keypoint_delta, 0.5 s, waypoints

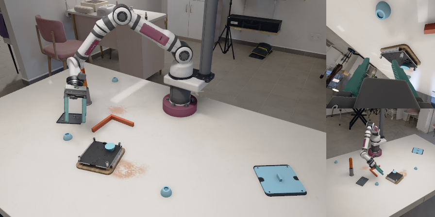R -344 582 842, 9 65 -75, 86 33 39, 54. Camera 1455, 0 53 85, 100 0 0

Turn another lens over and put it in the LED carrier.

R485550537429476513447446438
